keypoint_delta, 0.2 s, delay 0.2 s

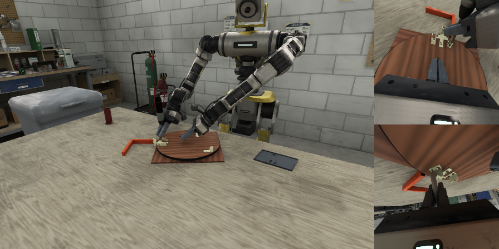R -143 423 948, -45 73 -52, 76 1 -65, 10. L -32 430 918, -78 62 4, 5 1 100, 2. Base. Camera 481, -1 37 93, 100 4 0

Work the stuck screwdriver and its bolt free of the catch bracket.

R499498498506502499499501504 L500500500500500495500500504 B500500500
